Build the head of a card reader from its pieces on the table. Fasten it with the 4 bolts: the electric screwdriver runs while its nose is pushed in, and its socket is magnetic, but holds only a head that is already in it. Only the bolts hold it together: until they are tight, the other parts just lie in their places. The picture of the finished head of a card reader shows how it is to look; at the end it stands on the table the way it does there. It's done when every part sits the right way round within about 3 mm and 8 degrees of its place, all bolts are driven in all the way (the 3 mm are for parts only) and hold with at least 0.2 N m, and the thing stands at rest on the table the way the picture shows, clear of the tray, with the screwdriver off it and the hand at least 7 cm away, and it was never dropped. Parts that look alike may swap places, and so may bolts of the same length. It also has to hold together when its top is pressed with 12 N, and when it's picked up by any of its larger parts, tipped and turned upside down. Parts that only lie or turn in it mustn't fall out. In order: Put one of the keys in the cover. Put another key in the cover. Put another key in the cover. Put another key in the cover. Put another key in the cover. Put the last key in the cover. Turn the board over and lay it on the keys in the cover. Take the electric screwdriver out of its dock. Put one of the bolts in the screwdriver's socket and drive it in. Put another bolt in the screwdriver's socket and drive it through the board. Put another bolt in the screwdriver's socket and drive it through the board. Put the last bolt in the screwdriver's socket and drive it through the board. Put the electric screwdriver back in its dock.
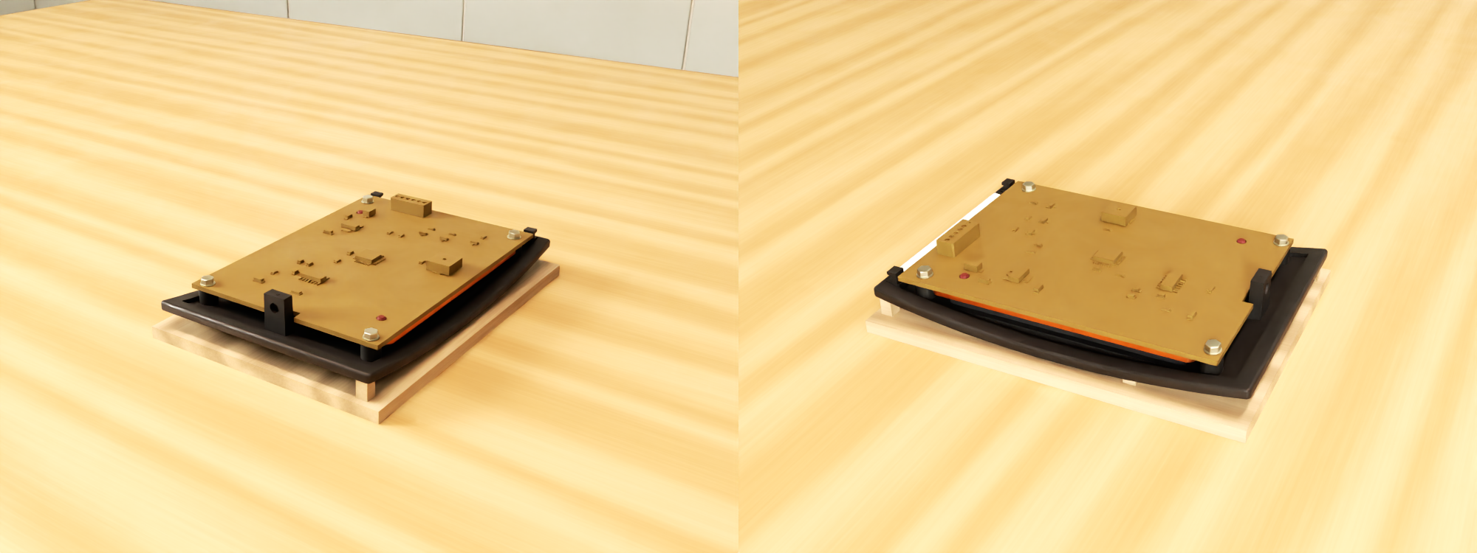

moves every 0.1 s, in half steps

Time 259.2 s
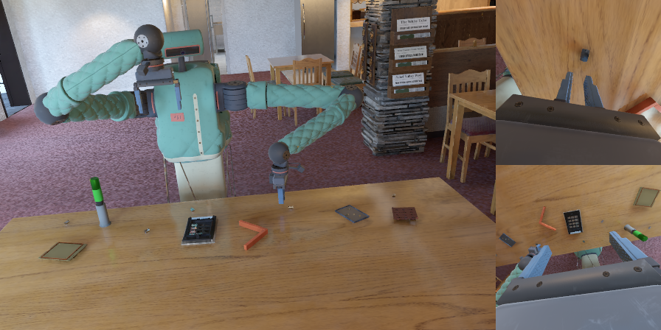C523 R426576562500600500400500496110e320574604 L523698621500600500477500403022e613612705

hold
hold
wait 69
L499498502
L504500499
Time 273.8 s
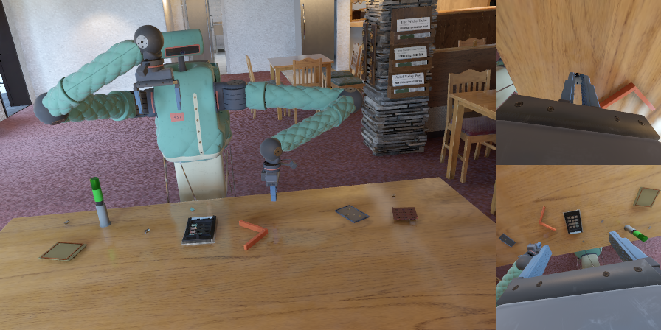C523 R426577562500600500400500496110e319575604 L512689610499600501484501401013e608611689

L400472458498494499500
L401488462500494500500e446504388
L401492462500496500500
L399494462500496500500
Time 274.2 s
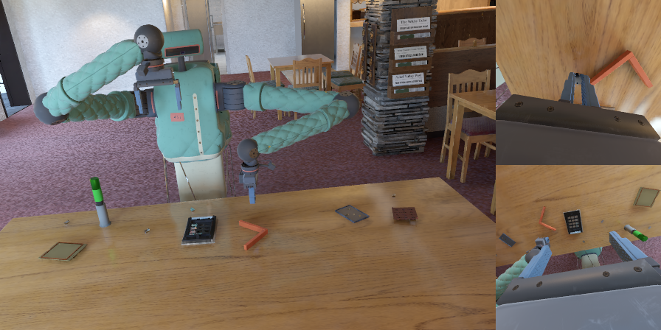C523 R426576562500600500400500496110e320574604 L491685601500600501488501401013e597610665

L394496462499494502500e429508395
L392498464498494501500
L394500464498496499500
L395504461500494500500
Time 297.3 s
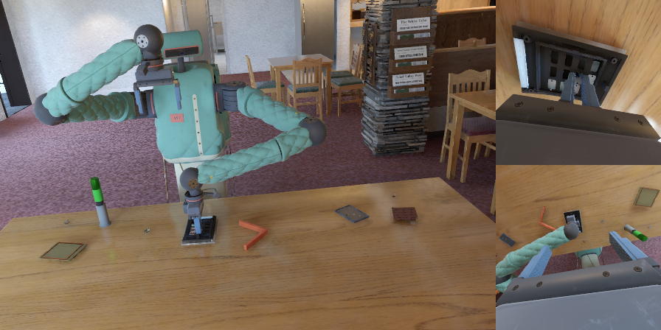C523 R426576562500600500400500496110e320574604 L440701581499600500499500400013e556621623

L499498502500500500504
hold
hold
L500494500
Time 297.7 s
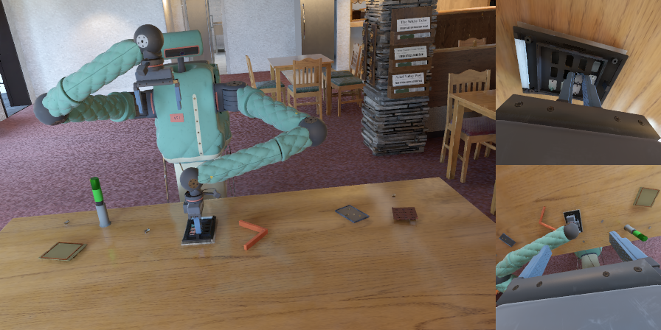C523 R426576562500600500400500496110e320574604 L440701581499600500499500400017e556622623

L502486501
L513474504500498500500
L533458510500494500500
L556452515500488500500
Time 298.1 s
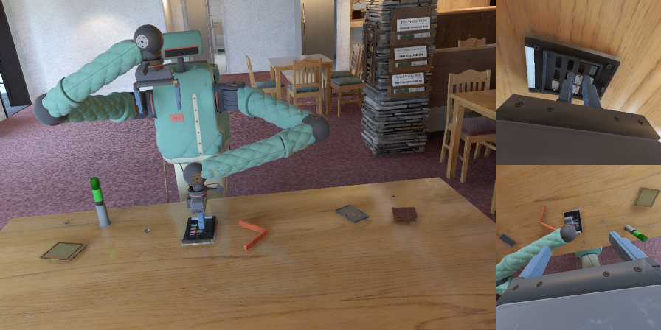C523 R426576562500600500400500496110e320574604 L445695582499600500502500400017e559619625

L578452517500484500500e564476546
L594462520500484500500
L603472520500482500500
L604480521500482500500e571490569
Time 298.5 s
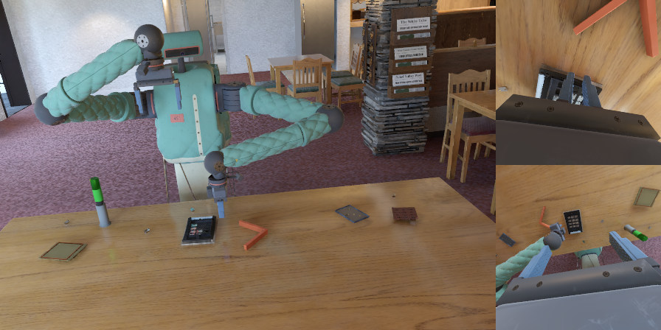C523 R426576562500600500400500496110e320574604 L463689585499600500513500401017e575615639

Re506506495 L604484520501482498500
L600486521502482499504e560494572
L604484520500482500500
L605494525500482500500
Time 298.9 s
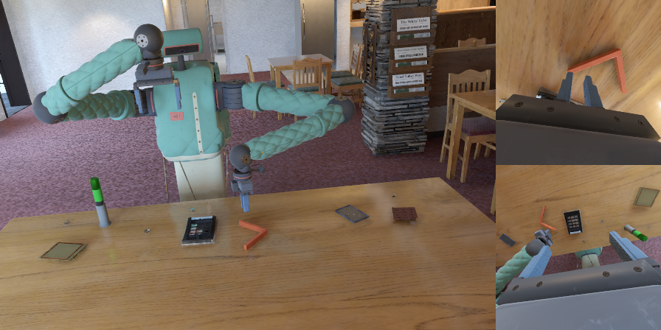C523 R426576562500600500400500496110e319573604 L488686590498600500528500404021e591612657

L604494522501482498500
L605492519501482498500
L603494518500482500500e542494577
L603494520500482500500
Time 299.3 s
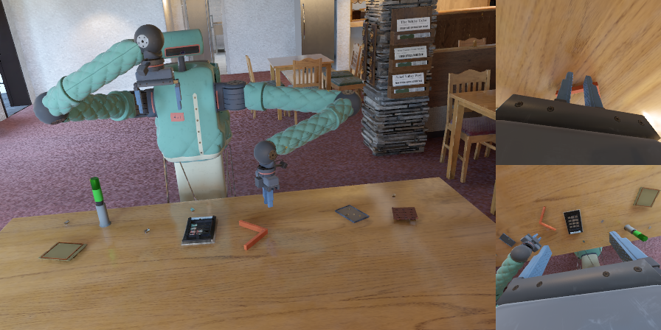C523 R426576562500600500400500496110e320574604 L512685594499600500541500409021e602611676

L603492520500480500500
L600492521501482498500
L606494523501482498500e525494572
L606496521500482500500
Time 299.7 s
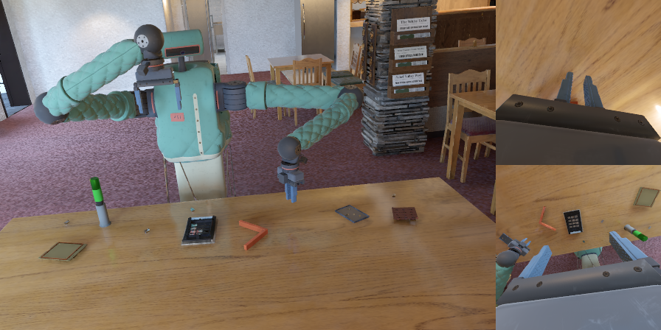C523 R426576562500600500400500496110e320574604 L534684598499600500553500415021e610610695

L604498521500482500500
L601500519501482498500
L605496519501482498500
L603496520500482500500
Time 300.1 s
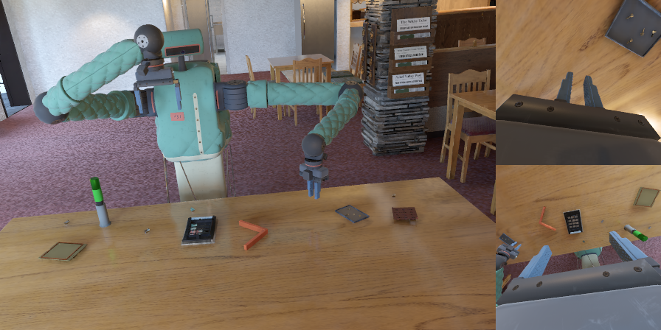C523 R426576562500600500400500496110e319574604 L557685602499600500564501423021e614609711

L604496522500482500500
L604498522499482498500
L604500521499482498500
L603502520500482500500
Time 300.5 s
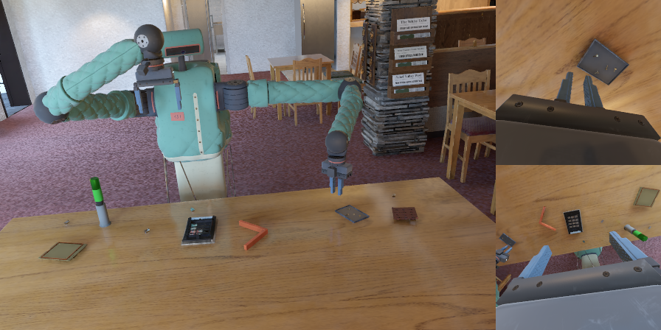C523 R426576562500600500400500496110e319574604 L580685606499600499574500432021e616608725

L603504520500480500500
L604506521501480498500
L601506519501482498500
L603508520500482500500
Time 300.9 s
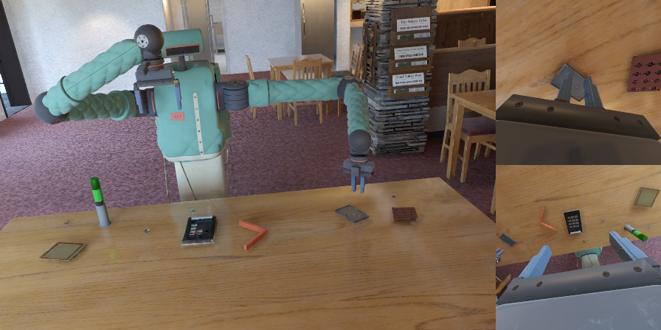C523 R426576562500600500400500496110e319574604 L602688610499600500583501444021e616607733

L604512521498482499500e501508511
L602516522499482498500
L598518523501482498500
L592520519500484500500
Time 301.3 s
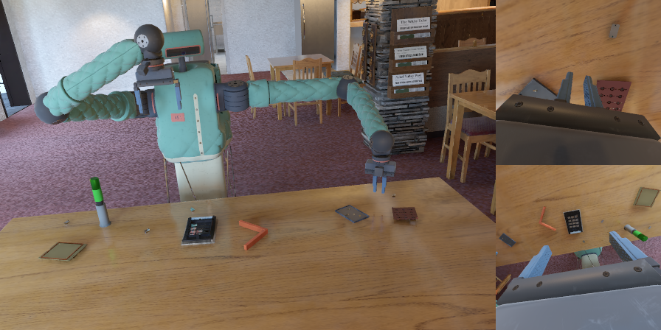C523 R426576562500600500400500496110e319574604 L625692615499600500589501455021e616607738

L589526518498484499500
L573526515499486498500
L549518512501490498500
L527510508501494498500
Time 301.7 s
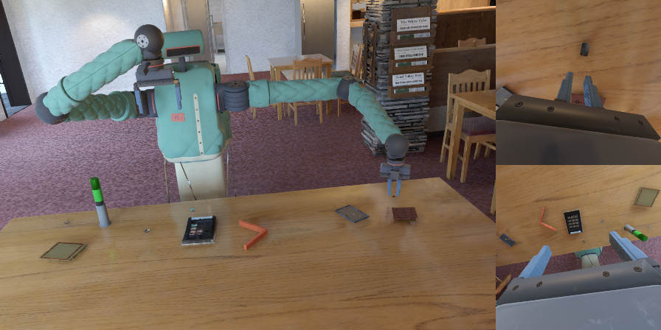C523 R426576562500600500400500496110e319574604 L639698617499600499593501463021e616607738

hold
L499496502
hold
hold
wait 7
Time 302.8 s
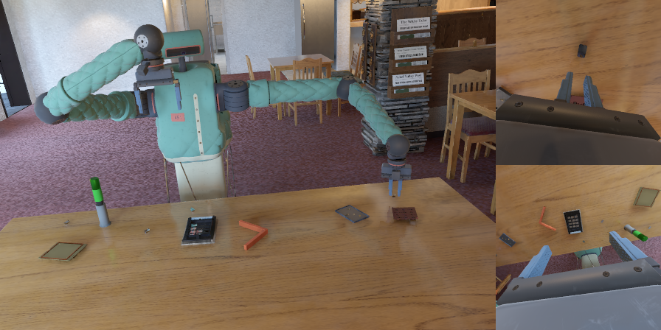C523 R426576562500600500400500496110e319574604 L639698617500600499593500464021e616607738

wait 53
L499496504
L501498511
L504502520500498500500
L509508532
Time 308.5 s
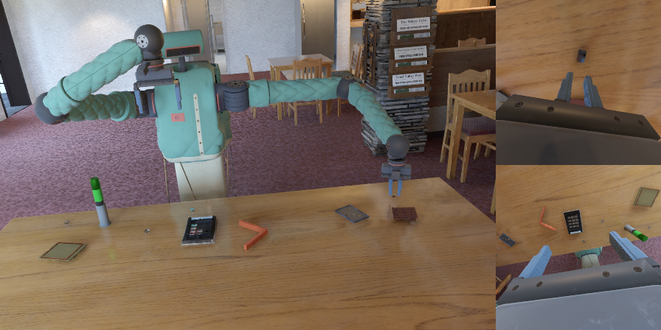C523 R426576562500600500400500496110e319574604 L640699620500600499594500465021e616607739

L511512541500498500500
L509514540500498500500
L507512533500498500500
L503508520
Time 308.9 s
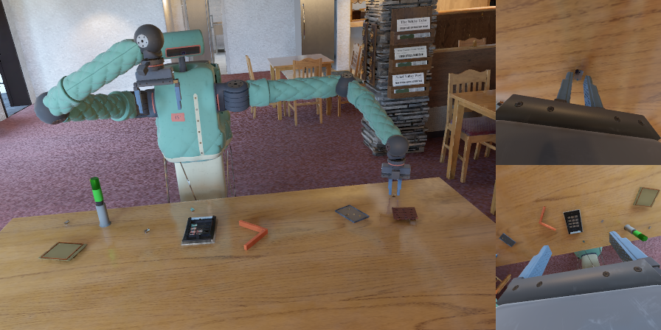C523 R426576562500600500400500496110e319574604 L643702627499600499594500466021e616606745

L500504508
L498500501
hold
hold
hold
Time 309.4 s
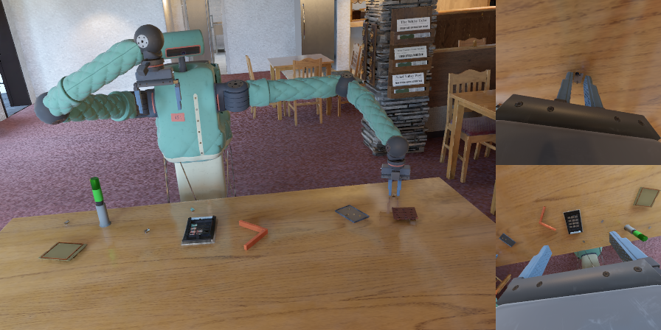C523 R426576562500600500400500496110e319574604 L643703628499600499594500466021e616606745

hold
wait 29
L499500502
L499502504500500500495
hold
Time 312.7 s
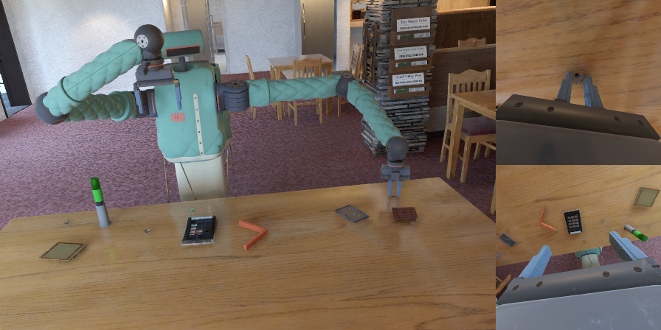C523 R426576562500600500400500496110e319574604 L643704628499600500594500466018e616606745

hold
L498496501498500499495
hold
L499496502500500500496
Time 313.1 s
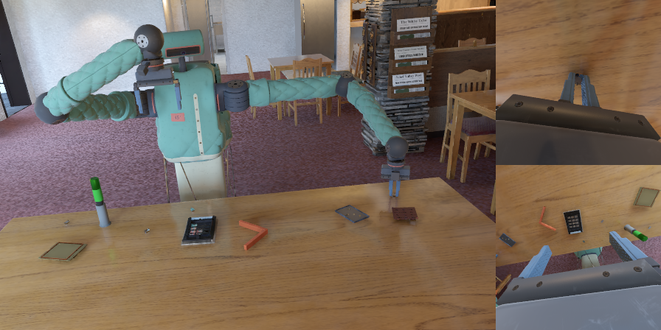C523 R426576562500600500400500496110e319574604 L643704628499600499594500466013e616606745

hold
L498496501500500500496
L498496501500500500505
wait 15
L498494501
L495488503
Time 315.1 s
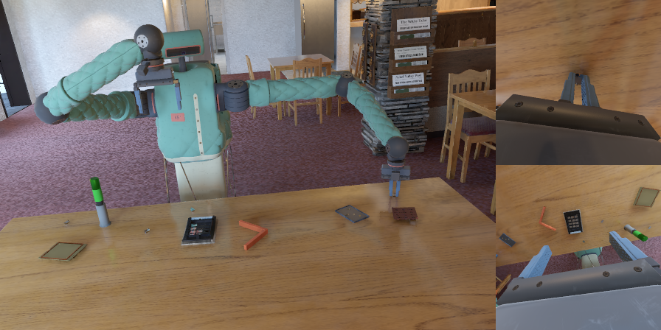C523 R426576562500600500400500496110e319574604 L643704628499600499594501466013e616606745

L485476500500502500500
L464460496500506500500
L442452491500512500500
L423452486500516500500
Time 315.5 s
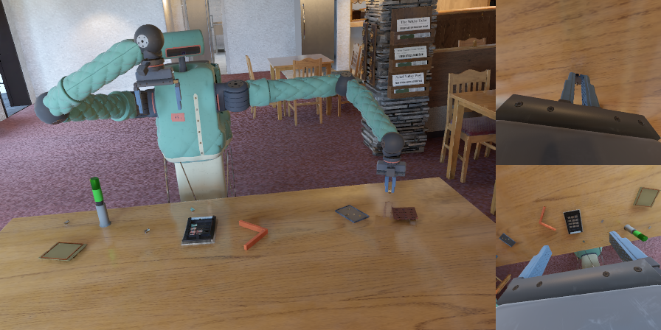C523 R426576562500600500400500496110e319574604 L636697627499600499592500461013e616605747

L405456482500518500500
L397466480500518500500
L393474481500518500500
L392478478499518502500
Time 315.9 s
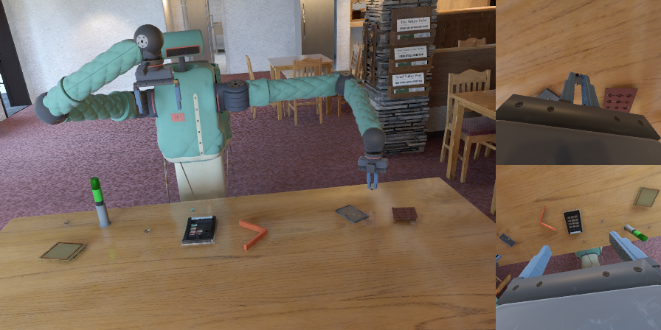C523 R426576562500600500400500496110e319574604 L615690622500600499586500450013e616604746

L392480478499518502500
L392482476500518500500
L394486479500518500500
L396490484502518501500
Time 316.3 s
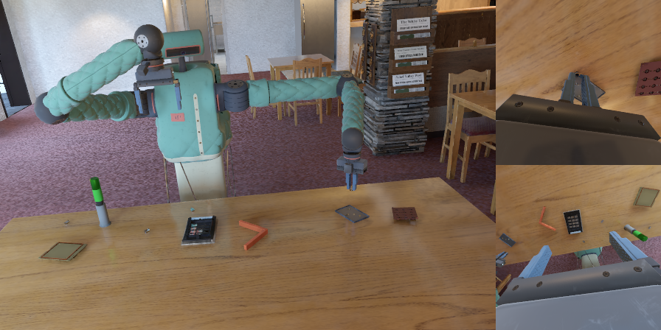C523 R426576562500600500400500496110e319574604 L592687617500600499579500438013e616606740

L394490485500518500500
L393488481500518500500
L392488478499518502500
L390490478499520502500e496516424
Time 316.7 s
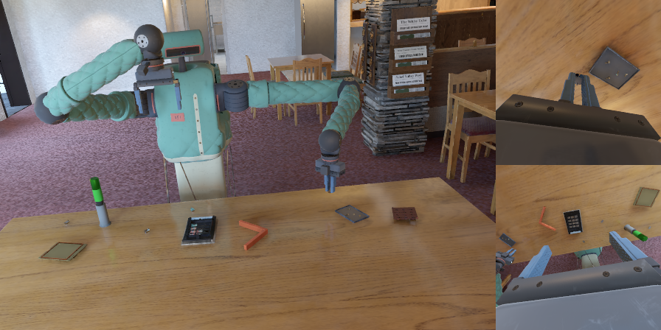C523 R426576562500600500400500496110e319574604 L569686613499600499570500428013e616609729

L393492481500518500500
L393492481500518500500
L392496483500518500500e488520415
L389494480500518500500
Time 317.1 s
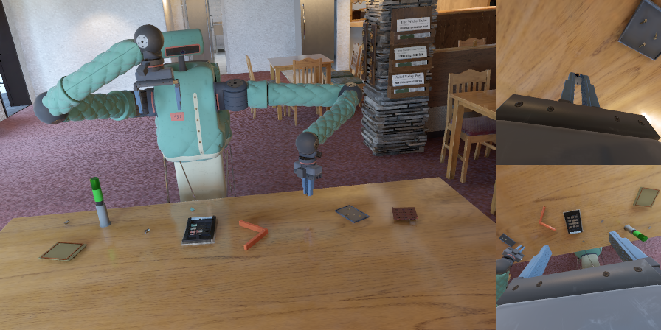C523 R426576562500600500400500496110e319574604 L546685608499600500559500419013e614612714

L392494478500518500500
L393498481499518502500e476518403
L393498481499518502500
L394494479500520500500
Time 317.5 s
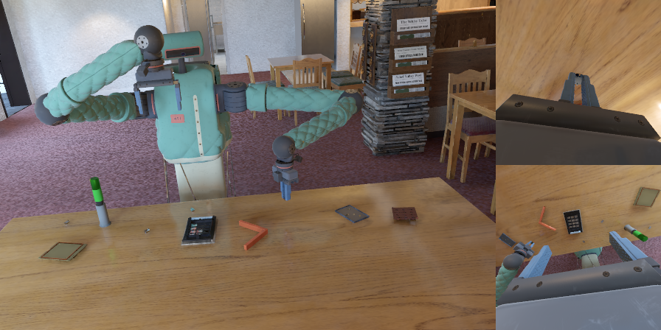C523 R426577562500600500400500496110e320575604 L523685604499600500547500412013e610616695

L394496479500520500500
L393502481500518500500
L393504481500518500500
L391502480500518500500
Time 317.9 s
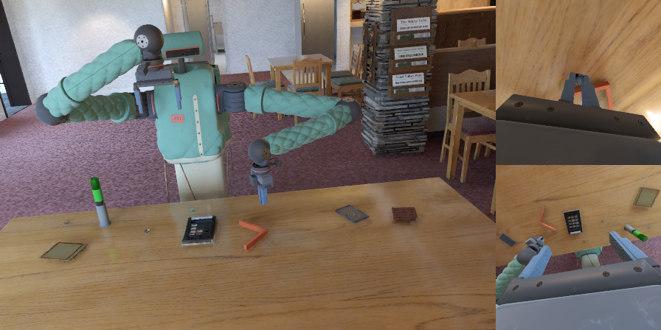C523 R426576562500600500400500496110e320575604 L504686599499600500536500407013e601620674

L389502482499518502500e438518398
L389504482499518502500
L393504481500518500500
L392504483500518500500
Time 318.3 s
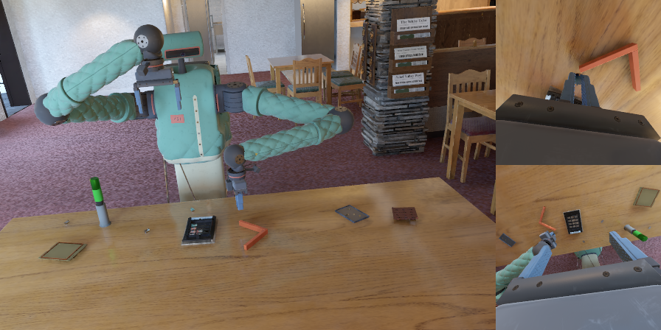C523 R426576562500600500400500496110e320575604 L480687595499600500523501403013e588623654

L390504484498518499500e422516412
L393510481498518501500
L396516478499518502500
L401524481500518500500
